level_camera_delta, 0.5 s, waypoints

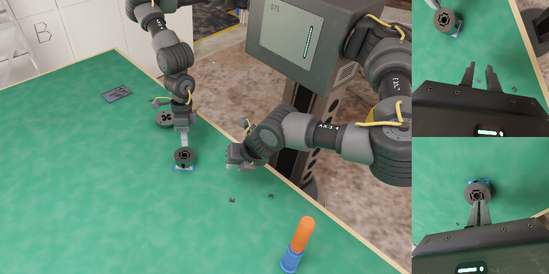R -69 738 718, 4 98 -19, 0 19 98, 3. L 87 726 604, -28 90 35, 96 26 10, 26. Base. Camera 827, 0 71 71, 100 0 0

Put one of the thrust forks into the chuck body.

R500514503506512504497 L603542457457552483500 B500500500
